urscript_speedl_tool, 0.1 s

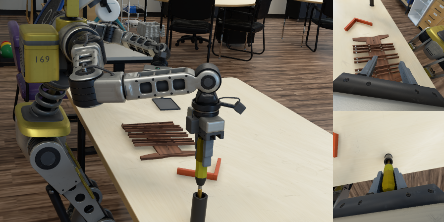R 128 508 1061, 5 100 1, 37 -1 -93, 31. L -11 568 1732, -11 62 -78, -99 0 15, 60. Base. Camera 1481, 2 34 94, 100 -7 0

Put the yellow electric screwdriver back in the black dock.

speedl(in_tool([0.009, 0.009, 0.079, 0.04, -0.09, 0.00]), a=5) # right
rq_move(207) # right
speedl(in_tool([0.000, 0.000, 0.000, 0.00, 0.00, 0.00]), a=5) # left
rq_move(116) # left
set_base([0.000, 0.000, 0.00])
